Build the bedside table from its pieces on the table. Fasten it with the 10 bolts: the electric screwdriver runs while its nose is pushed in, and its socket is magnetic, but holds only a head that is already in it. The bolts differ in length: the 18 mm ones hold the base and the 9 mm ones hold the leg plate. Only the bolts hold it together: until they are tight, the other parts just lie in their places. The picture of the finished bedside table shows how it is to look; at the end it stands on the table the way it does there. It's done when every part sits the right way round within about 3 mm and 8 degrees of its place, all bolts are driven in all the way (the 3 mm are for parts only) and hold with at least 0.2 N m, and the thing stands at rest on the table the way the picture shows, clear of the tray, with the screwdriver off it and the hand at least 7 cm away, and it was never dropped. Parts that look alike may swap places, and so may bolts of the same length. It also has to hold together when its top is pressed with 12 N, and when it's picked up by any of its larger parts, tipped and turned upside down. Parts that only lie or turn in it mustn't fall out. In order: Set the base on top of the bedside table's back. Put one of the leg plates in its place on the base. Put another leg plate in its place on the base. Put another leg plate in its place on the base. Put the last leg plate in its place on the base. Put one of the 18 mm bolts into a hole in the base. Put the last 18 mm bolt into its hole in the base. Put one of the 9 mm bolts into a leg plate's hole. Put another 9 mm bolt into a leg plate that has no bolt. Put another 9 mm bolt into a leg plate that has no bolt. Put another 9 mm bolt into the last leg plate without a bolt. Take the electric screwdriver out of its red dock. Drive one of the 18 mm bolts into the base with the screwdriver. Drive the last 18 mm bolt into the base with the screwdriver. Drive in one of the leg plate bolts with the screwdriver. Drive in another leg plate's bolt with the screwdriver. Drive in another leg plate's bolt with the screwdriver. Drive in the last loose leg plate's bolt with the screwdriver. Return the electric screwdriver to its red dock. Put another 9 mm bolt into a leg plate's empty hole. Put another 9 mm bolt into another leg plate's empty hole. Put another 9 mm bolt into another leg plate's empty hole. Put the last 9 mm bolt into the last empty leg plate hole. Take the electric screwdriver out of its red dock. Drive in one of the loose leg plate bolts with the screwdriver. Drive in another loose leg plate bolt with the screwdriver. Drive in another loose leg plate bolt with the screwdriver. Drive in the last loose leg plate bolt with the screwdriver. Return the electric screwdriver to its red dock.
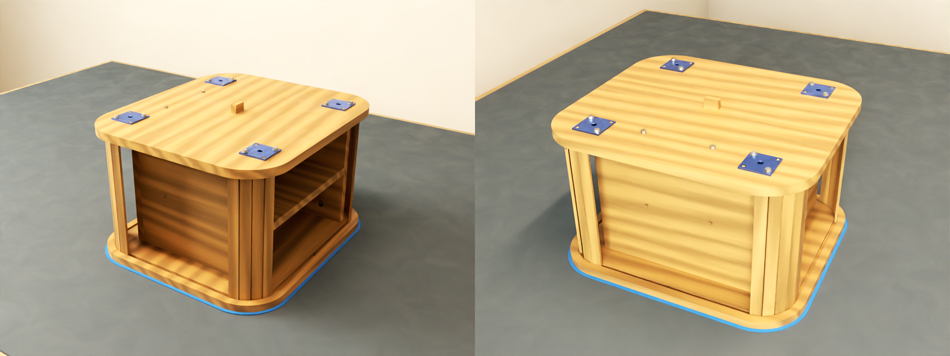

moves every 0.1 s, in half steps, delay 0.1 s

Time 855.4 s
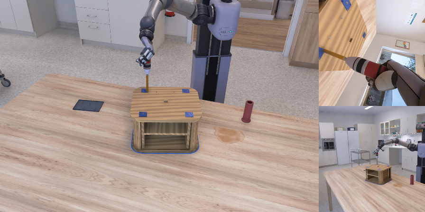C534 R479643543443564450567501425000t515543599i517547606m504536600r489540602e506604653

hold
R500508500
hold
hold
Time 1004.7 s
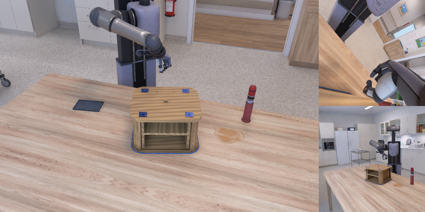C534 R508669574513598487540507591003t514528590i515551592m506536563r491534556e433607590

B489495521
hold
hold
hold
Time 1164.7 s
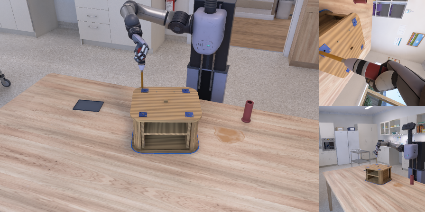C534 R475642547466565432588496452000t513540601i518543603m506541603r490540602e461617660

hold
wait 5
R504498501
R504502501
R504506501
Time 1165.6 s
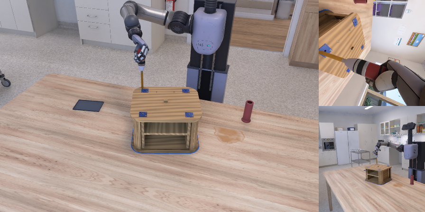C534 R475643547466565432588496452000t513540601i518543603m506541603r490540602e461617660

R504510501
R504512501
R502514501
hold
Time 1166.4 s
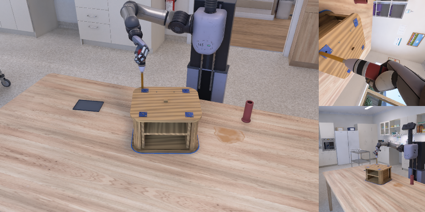C534 R476644547466565432588496452000t513540601i518543603m506541603r490540602e461618660

hold
hold
hold
R501510498
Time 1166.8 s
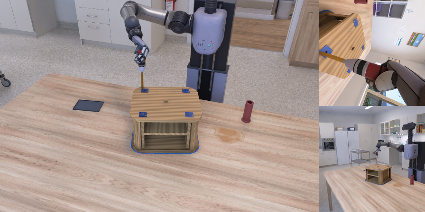C534 R476644547466565432588496452000t513540601i518543603m506541603r490540602e461618660

hold
hold
hold
hold
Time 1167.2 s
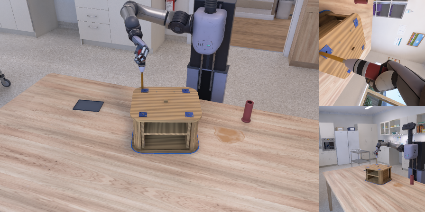C534 R476644547466565432588496452000t513540601i518543603m506541603r490540602e461618660

hold
hold
hold
hold
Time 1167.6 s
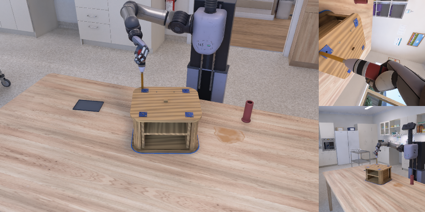C534 R476644547466565432588496452000t513540601i518543603m506541603r490540602e461618660

hold
R502508501
hold
hold
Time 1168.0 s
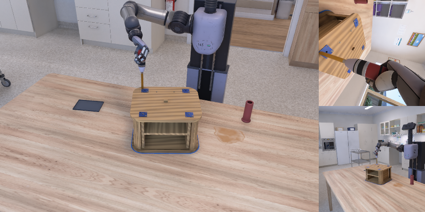C534 R476644547466565432588496452000t513540601i518543603m506541603r490540602e461618660

R501510498
hold
R501508498
R501508498
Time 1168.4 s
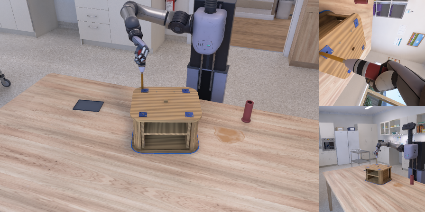C534 R476645547466565432588496452000t513540601i518543603m506541603r490540602e461618660

hold
hold
R501510498
hold
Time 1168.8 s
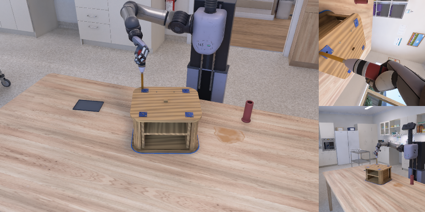C534 R476645547466565432588496452000t513540601i518543603m506541603r490540602e461618660

hold
hold
hold
hold
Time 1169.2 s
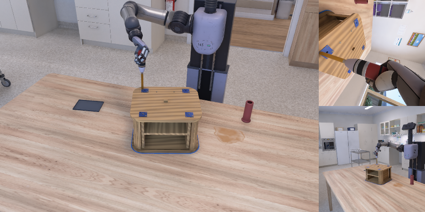C534 R476645547466565432588496453000t513540601i518543603m506541603r490540602e461618660

hold
hold
hold
hold
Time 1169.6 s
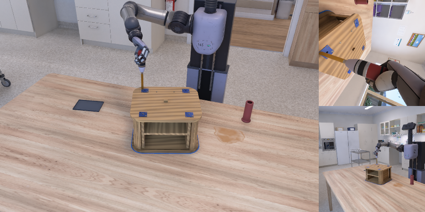C534 R476645547467565432588496453000t513540601i518543603m506541603r490540602e461618660

hold
hold
Re514452502
hold
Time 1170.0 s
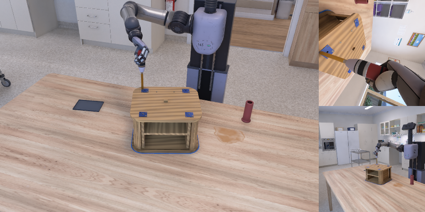C534 R476645547467565432588496453000t513540601i518543603m506541603r490540602e461617660

hold
hold
hold
hold
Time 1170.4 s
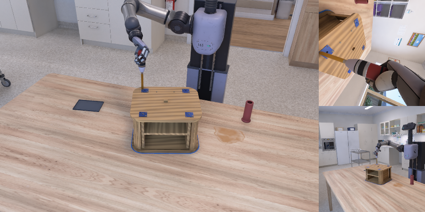C534 R476645547466565432588496452000t513540601i518543603m506541603r490540602e463612660

hold
R502500501
R500492500
R501478498e496506499
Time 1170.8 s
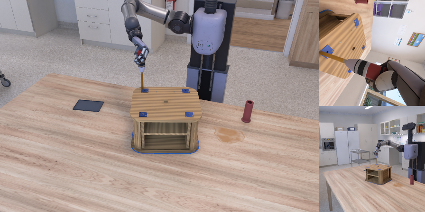C534 R475645547466565432588496452000t513540601i518543603m506541603r490540602e463612660

R500466492
R503464466
R508474436
R510486399
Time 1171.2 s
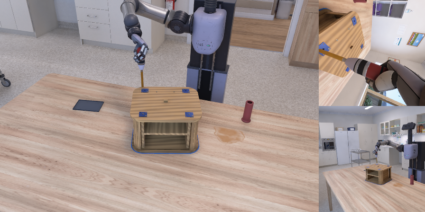C534 R475640541466565432588496452000t513540601i518543603m506541603r490540602e463609656

R510494374
R510498361
R510498360
R512498360
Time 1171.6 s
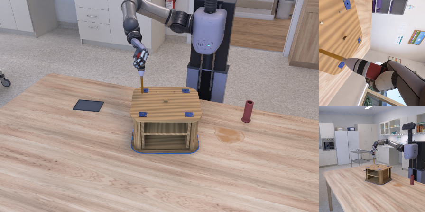C534 R476640523466566433588497452000t513540601i518543603m506541603r490540602e467604636

R514496361
R514496367
R514498377
R511504408
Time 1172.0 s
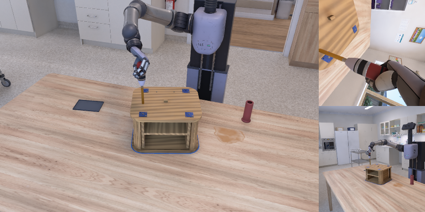C534 R478640501466566432588496453000t513540601i518543603m506541603r490540602e475608615

R508506440
R506504471
hold
hold
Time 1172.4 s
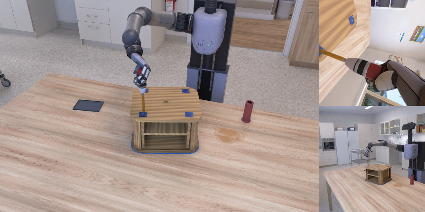C534 R479641493467565432588496453000t513540601i518543603m506541603r490540602e480611607

hold
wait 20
Rt507523486
R502496499
R503496497
